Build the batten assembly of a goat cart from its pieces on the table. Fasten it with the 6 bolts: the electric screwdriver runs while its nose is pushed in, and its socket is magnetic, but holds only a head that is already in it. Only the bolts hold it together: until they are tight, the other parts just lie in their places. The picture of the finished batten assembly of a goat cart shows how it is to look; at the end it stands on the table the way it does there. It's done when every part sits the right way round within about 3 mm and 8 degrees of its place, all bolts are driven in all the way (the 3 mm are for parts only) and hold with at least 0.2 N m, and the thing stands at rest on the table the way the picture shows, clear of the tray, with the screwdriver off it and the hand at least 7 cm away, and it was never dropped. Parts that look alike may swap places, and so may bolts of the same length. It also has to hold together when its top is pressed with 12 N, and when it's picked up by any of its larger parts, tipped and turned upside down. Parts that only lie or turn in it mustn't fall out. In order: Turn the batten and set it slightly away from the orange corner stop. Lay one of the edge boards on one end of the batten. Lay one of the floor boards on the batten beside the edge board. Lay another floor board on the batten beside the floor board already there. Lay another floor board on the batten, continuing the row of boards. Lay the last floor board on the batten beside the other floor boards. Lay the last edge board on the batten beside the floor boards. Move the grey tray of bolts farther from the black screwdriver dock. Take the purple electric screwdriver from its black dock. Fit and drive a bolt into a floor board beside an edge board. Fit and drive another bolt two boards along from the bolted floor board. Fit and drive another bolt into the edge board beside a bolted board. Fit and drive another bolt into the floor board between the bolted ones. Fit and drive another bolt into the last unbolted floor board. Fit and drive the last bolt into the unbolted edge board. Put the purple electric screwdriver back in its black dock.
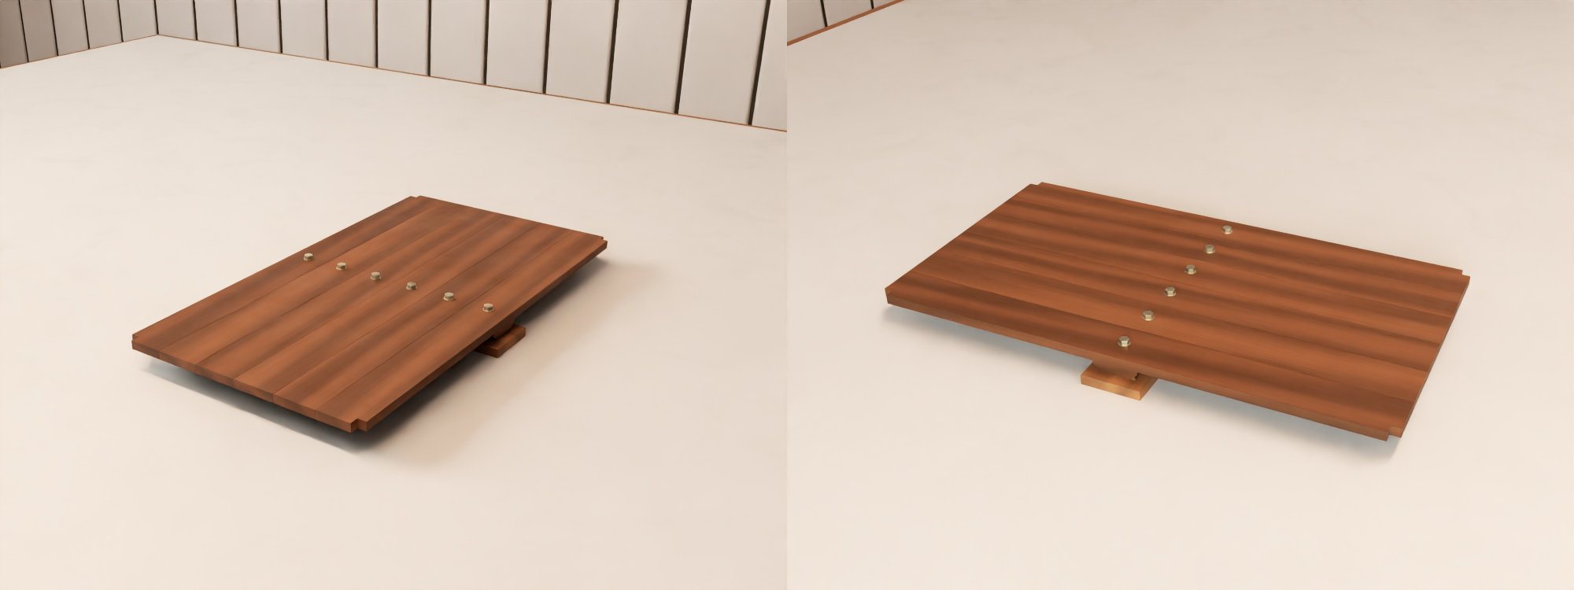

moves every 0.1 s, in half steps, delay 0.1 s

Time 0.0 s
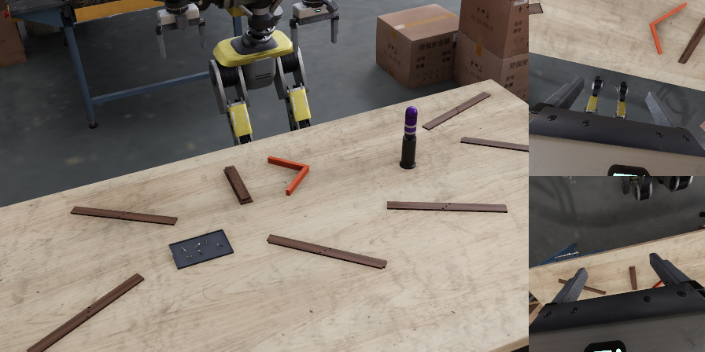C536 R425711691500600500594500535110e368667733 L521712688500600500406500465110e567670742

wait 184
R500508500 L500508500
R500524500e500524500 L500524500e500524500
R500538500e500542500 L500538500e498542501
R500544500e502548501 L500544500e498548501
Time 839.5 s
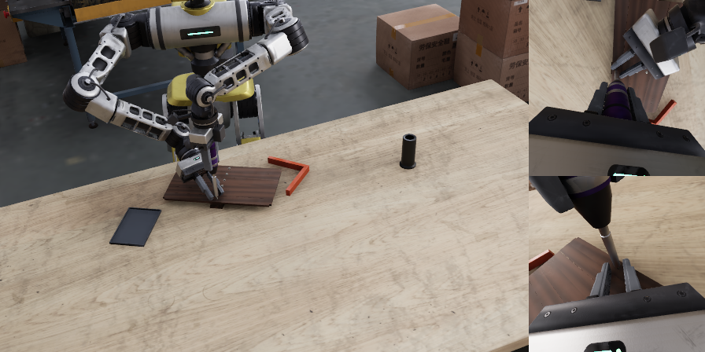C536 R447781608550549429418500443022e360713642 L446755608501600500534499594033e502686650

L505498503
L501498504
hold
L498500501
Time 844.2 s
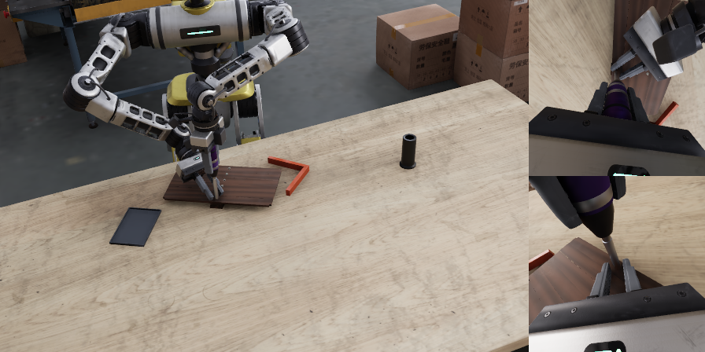C536 R447781608550549429418500443022e360713642 L446757608500600500534500594033e502686650

L502510499
hold
L500510500
R500506500
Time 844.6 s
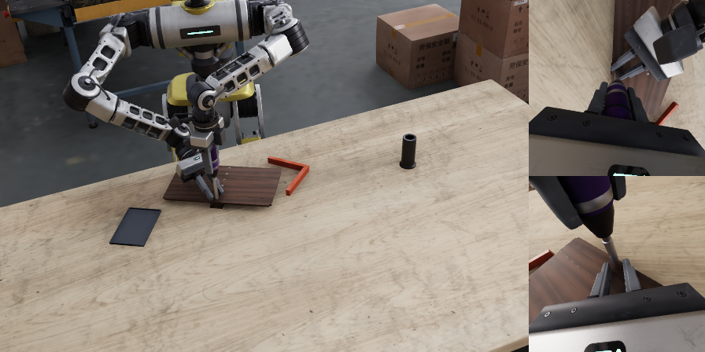C536 R447781608550549429418500443022e360713642 L446758608500600500534500594033e502687650

hold
hold
L500510500
hold
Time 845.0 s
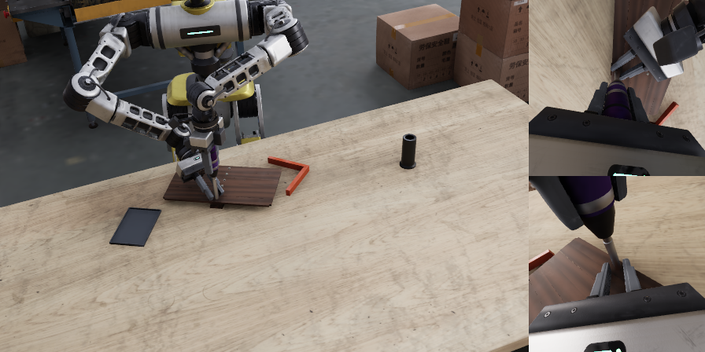C536 R447781608550549429418500443022e361713642 L446758608501600500534500594033e502687650

hold
L501510502
hold
L500510500
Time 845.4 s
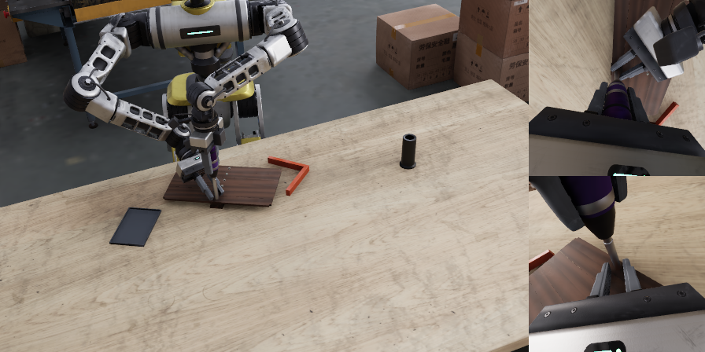C536 R447781608550549429418500443022e361713642 L446758608501600499534500594033e502687650

hold
L500512500
hold
L502512499
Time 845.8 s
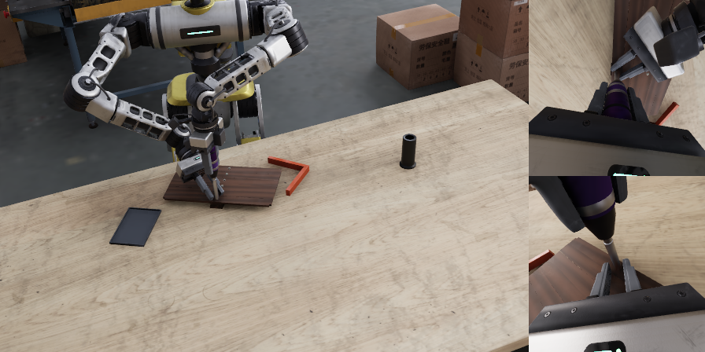C536 R447781608550549429418500443022e361713642 L446758608501600500534500594033e502687650

hold
hold
hold
hold
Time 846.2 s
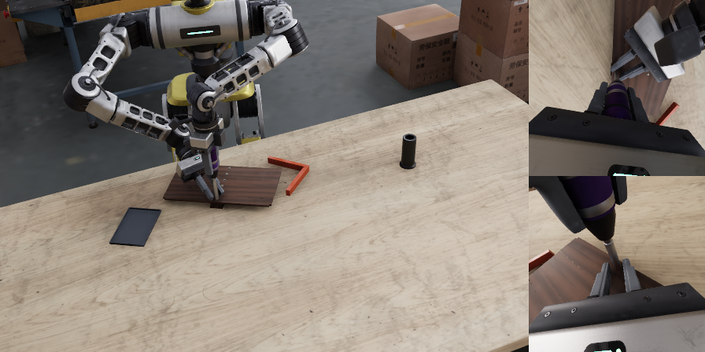C536 R447781608550549429418500443022e361713642 L446758608501600500534500594033e502687650

hold
hold
hold
hold
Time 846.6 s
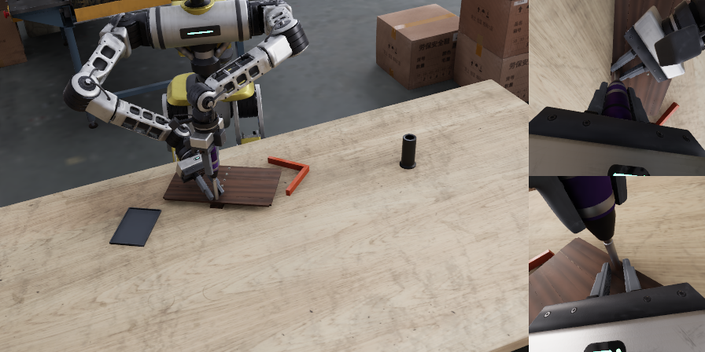C536 R447781608550549429418500443022e361713642 L446758608500600500534500594033e502687650

hold
hold
L502512499
hold
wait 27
